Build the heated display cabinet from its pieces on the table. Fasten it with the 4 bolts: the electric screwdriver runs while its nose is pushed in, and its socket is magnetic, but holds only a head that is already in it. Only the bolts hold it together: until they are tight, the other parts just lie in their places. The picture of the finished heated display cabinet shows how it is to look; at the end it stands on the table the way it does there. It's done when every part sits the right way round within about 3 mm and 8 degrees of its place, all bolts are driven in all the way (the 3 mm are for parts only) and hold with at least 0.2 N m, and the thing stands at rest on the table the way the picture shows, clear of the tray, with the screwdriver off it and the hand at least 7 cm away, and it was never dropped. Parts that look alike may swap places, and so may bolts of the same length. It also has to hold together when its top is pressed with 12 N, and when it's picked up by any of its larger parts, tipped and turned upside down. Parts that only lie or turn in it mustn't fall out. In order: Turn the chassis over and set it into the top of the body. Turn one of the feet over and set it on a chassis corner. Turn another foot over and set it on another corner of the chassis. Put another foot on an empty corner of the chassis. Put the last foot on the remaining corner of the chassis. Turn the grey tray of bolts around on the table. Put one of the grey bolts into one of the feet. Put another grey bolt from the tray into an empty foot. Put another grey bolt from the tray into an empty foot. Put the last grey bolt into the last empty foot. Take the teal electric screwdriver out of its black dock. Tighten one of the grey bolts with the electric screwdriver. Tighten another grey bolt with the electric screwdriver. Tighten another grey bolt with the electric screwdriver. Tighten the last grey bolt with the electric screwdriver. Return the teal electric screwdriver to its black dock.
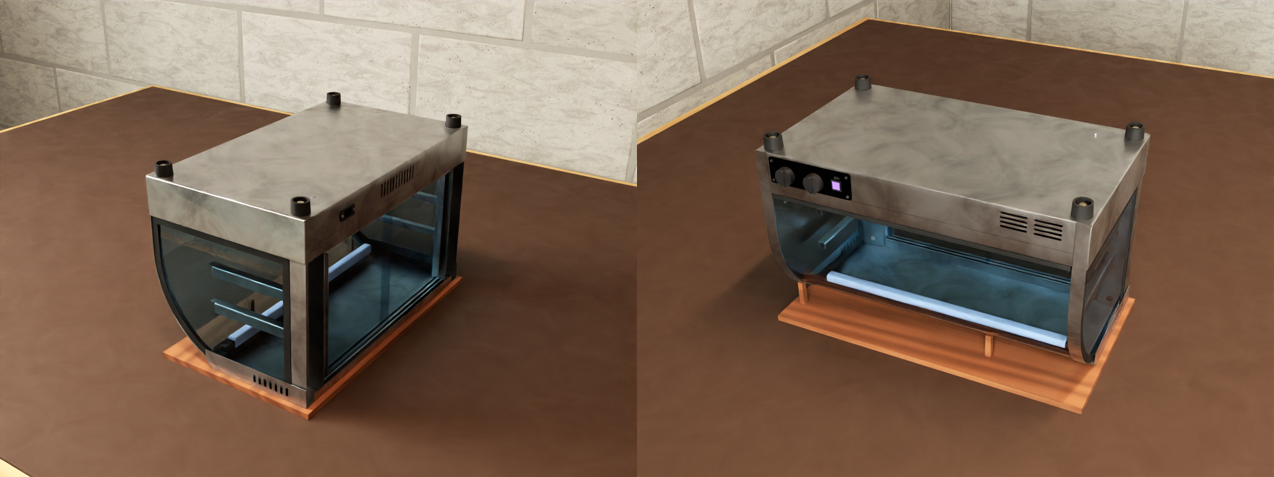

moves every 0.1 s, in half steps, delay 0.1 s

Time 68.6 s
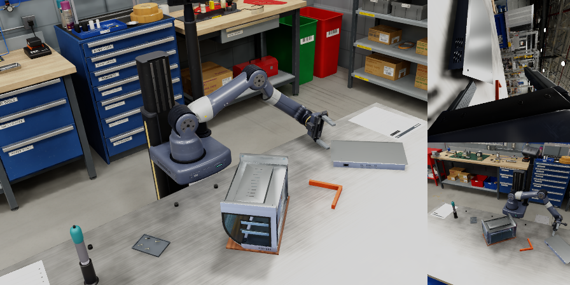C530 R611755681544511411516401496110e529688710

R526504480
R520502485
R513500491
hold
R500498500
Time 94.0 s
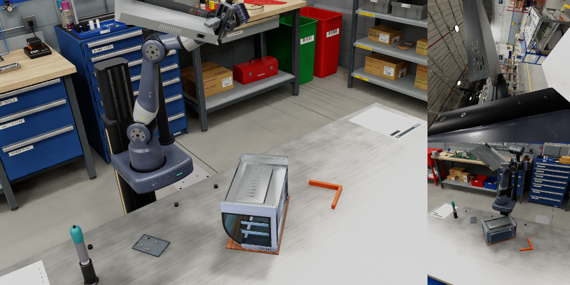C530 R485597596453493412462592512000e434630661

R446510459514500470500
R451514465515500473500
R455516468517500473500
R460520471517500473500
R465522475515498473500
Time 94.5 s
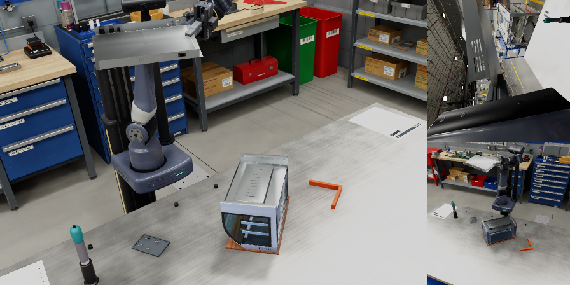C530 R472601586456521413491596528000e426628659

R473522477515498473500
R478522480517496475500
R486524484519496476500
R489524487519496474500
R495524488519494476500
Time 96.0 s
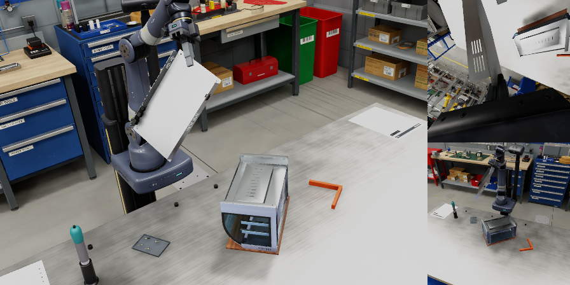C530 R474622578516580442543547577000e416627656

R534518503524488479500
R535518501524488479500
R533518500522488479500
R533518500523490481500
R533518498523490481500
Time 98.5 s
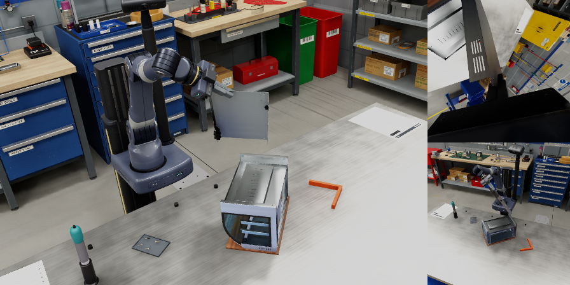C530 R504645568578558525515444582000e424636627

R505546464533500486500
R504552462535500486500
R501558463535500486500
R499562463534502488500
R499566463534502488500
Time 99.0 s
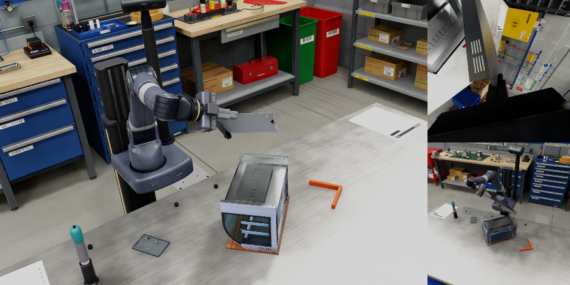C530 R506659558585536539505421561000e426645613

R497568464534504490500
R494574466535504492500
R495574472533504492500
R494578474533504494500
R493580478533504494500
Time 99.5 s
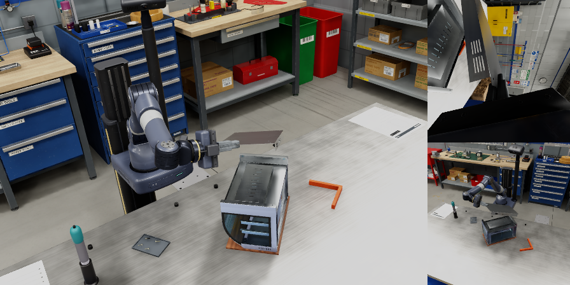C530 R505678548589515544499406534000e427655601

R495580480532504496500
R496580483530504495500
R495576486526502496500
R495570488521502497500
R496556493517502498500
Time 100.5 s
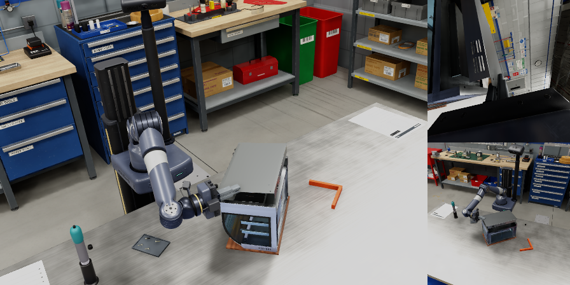C530 R504713541591495541495400500000e429675588

hold
R500496502504500499500
hold
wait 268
R499502504
R499506504
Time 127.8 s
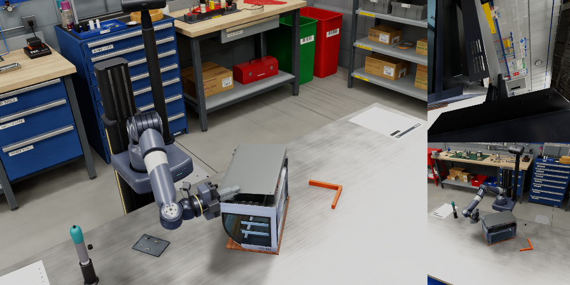C530 R504713541591495541495400500000e429675587

R499508504502498499500
R499508504
R499508504
R499508504
R501506502
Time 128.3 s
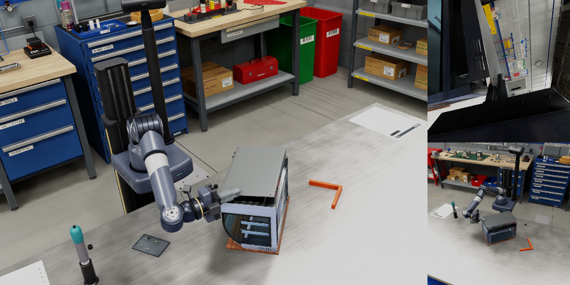C530 R504716541591495542495400500000e429677587

R506502501502502499500
R506500500
R504498499
R502498499
R500498498
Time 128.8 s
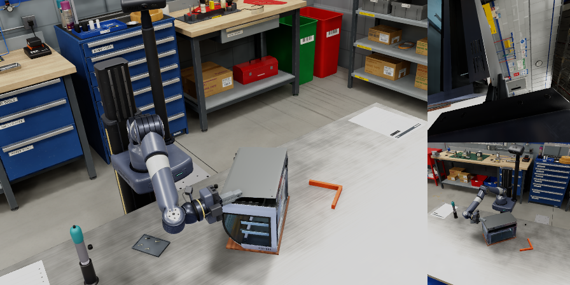C530 R505718541591495542495400500000e430678586

R500498498
R501498496
R501498496
R500498498
R500498500
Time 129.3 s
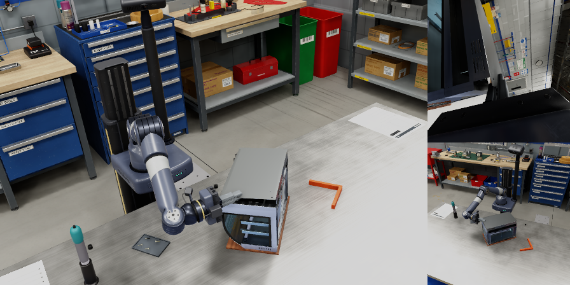C530 R505718540591495542495400500000e430679586

R502500500
R502500500502502500500
R503500503
R503500503502500500500
R503500503504500501500
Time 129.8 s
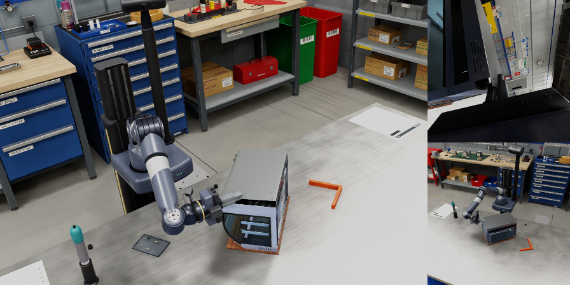C530 R505719540591497542496400500000e430679586

R503500503504502501500
R503500503504502501500
R501500502502500500500
R501500502502500500500
R501500502
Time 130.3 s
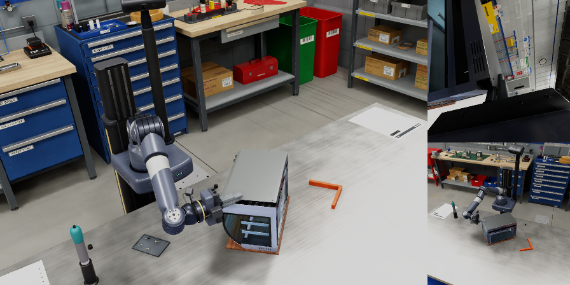C530 R505720540591499542499400499000e430679586

hold
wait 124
R499498504502500499500
R499498504500500500500
R499498504498500500500
R497496503496500499500
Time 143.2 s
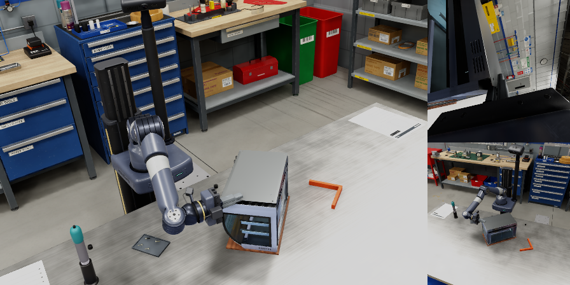C530 R505720540591500542500400500000e430678586

R498498501496498499500
R498498501498498500500
R498498501498500501514
R499490504498500501512
R499490504493500502500
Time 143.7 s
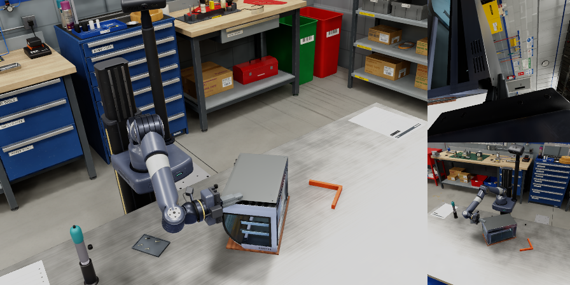C530 R505720540591503542501400505003e430677587

R500500502482500506500
R500502502471500507500
R498504501467500508500
R497502495465500508500
R495498486465500509500
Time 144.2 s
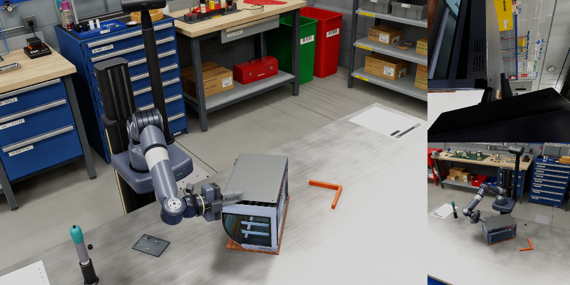C530 R505720541590516540507403524012e430672589

R492494482466500510500
R492494482469500509500
R493498486471500507500
R496500493474500506500
R497504495478500507500
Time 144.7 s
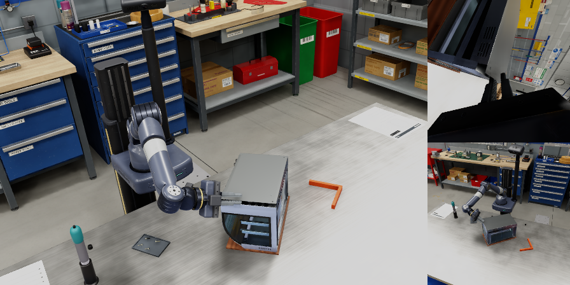C530 R504720536588534533514415551012e429668592

R497506495480500505500
R497504495481500503500
R497504495482500506500
R497500495484500504500
R496496493487500503500
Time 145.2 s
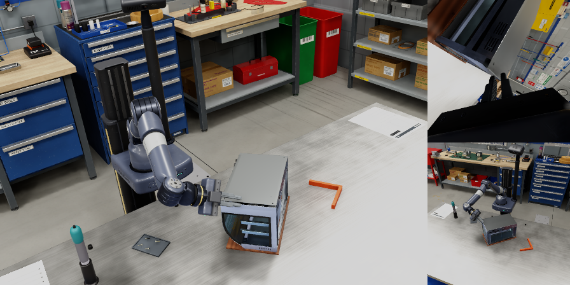C530 R503722534586544525518427566012e429664594

R496496491491500502500
R497494489493500502500
R496496493
R497496497
hold
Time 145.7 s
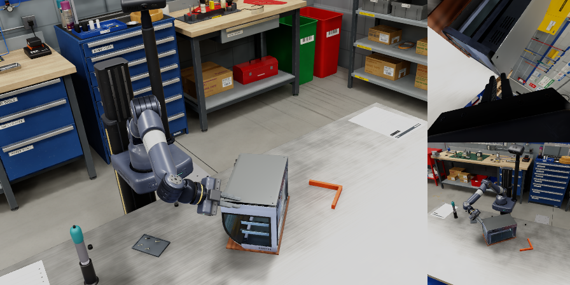C530 R503721532585548522519433572012e428663595

hold
hold
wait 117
R500498502498500501497
R498498500494496507507
R497500497489494512500
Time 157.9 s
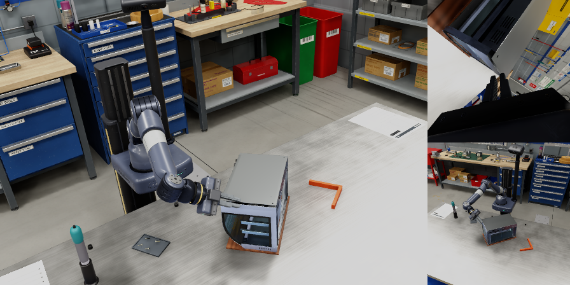C530 R503721532584549521520434573008e428663595

R497502495487492517500
R499500496485492517500
R501502496485492517500
R500502498487492517503
R502502499484490521503
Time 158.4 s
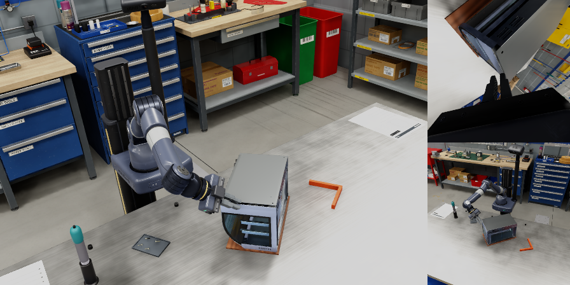C530 R502722530574564520523447582012e431664595

R502504499482488522494
R506506500481488524500
R509506498479488526500
R509506498478486528500
R508506500478486529500
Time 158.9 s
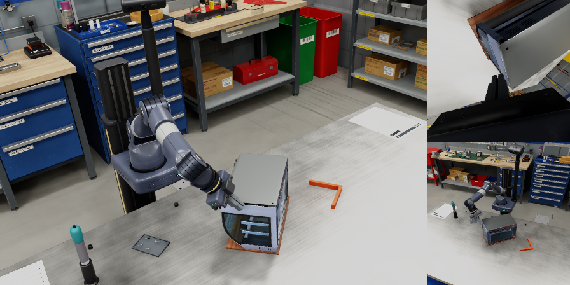C530 R504723529556582515523467592002e436665597

R508506500476486529500
R508506500477486527500
R507506498478486528500
R509506498478486528500
R509506498478486528500
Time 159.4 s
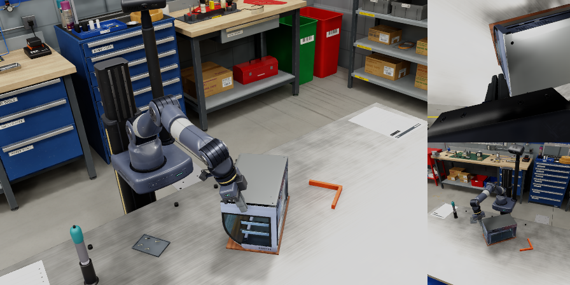C530 R507726528530595503516492598002e444667599

R506506500478486528500
R506506500477486527500
R506502500477486527500
R504502501478488528500
R501502502481488524500
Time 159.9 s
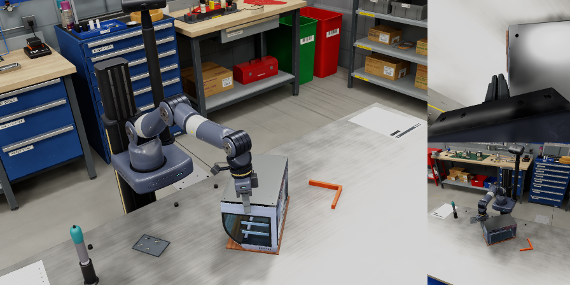C530 R509727528506599485502515599002e453669603

R501500504485490519500
R499500504488494515500
hold
R498498501498498501500
hold
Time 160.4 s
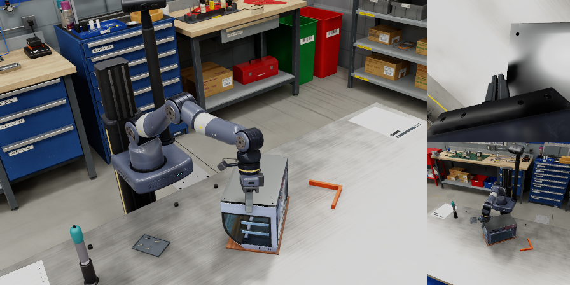C530 R509728528493597475493525597002e457669607

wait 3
R500498502
R499498504
R499498506
R499498506
R500498506
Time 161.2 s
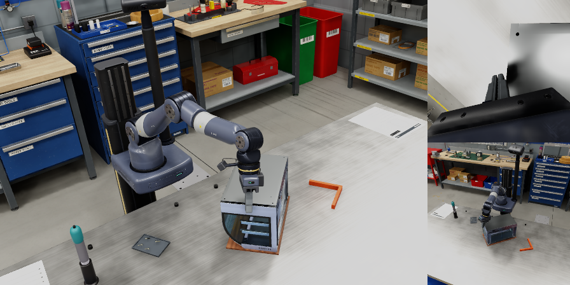C530 R509728529493596474492525596002e457668607

R500498506
R500498506
hold
R498498501500500500500
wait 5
R500498502
R499498498
R496496491
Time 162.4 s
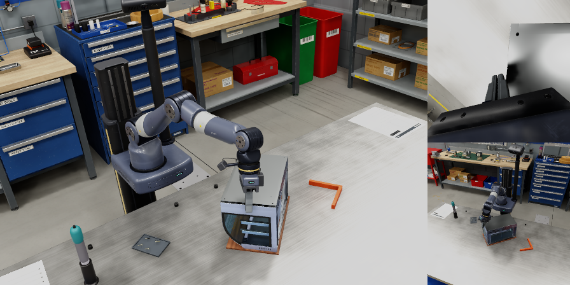C530 R509728529493596474492525596002e457668607

hold
R497498497
hold
hold
R498498500
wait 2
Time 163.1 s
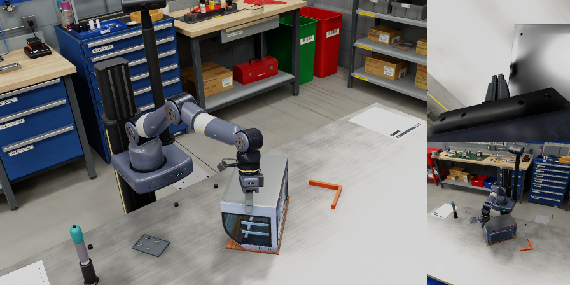C530 R509727527493596474492525596002e457670606

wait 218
R498494501
R498484501
R492474506500504498505
R483470516500510498500
R473472526499518496506
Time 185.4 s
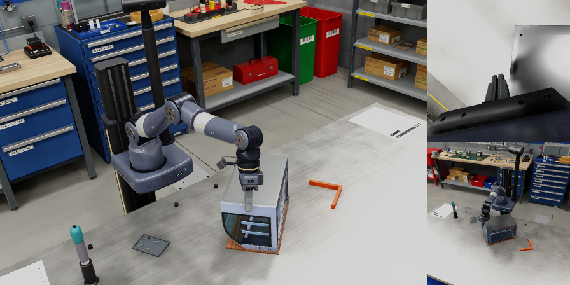C530 R509725528493596474493525597003e457669607

R463476538500526494500
R452474550500534492505
R444472558499540489500
R438472565499542489504
R438480567499542489500
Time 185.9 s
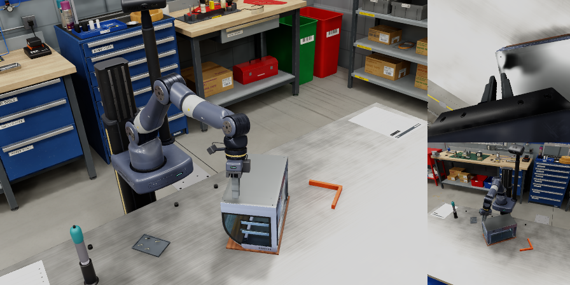C530 R499718539493597475521526594013e448652617

R440492565501544490504
R439508567501544490500
R439522567499544489504
R440536565499544489500
R443546562501542490504
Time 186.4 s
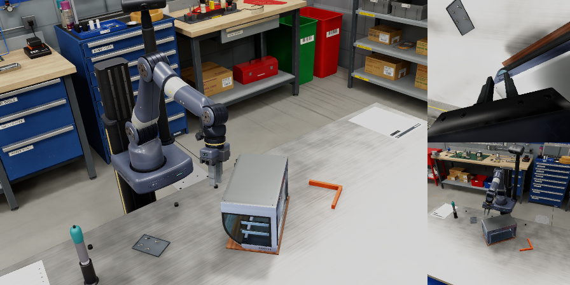C530 R483718557493597476559523577025e434637632

R445552560501540490500
R446554558500540492504
R444554558500540492500
R444554558499538489500
R446552558499538489500
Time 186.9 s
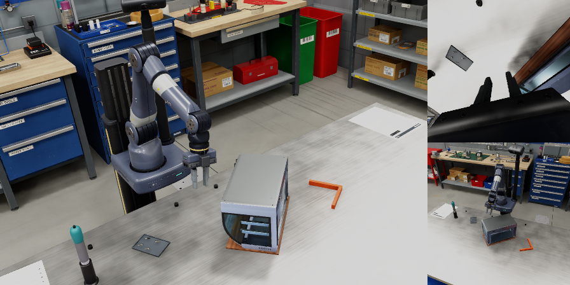C530 R467734575494597478587516546033e424630643

R446554558501540490500
R446554556500540492500
R446554558500540492504
R448552557499538489500
R449552555499538489500
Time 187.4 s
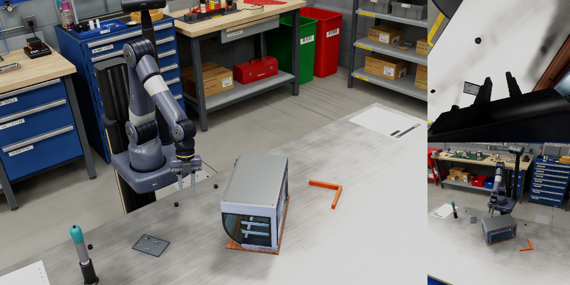C530 R454747589495598479599508514036e421629647

R449552553500538492500
R455550546500532494500
R466550535500522494500
R479544524499514496503
R491534512500508498500
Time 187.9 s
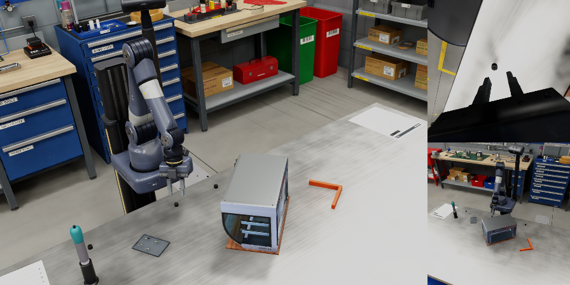C530 R442762602496598479599500484037e421629645

R497520503500502500494
R500508500
hold
hold
hold
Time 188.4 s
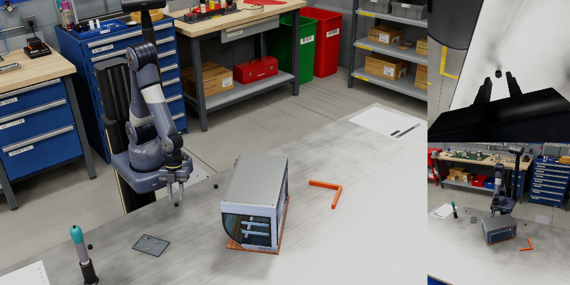C530 R441767603496598479598500480034e424631641

R498500500
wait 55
R499506498
R499512496500500500497
R499520496500500500507
R499524498
R498522500
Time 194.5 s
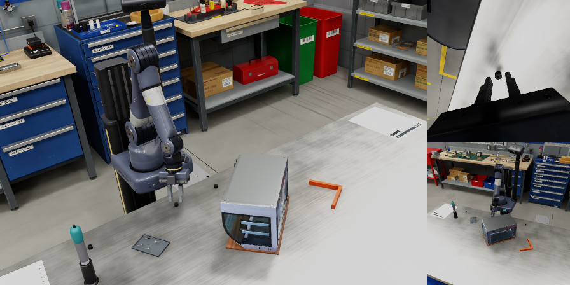C530 R441769603496598479598500480031e426632638

R498514500
R498506500
R498502500500500500503
hold
R500498500500500500497
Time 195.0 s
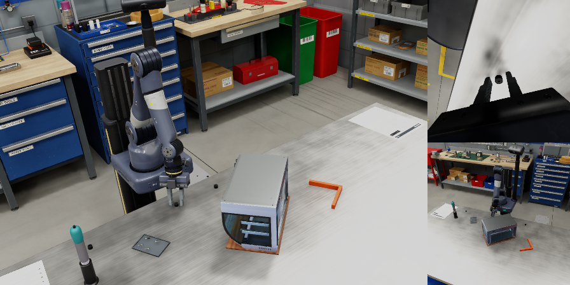C530 R441773603496598479598500480034e429634634

hold
hold
R498500501500500500497
hold
R500500500500500500497
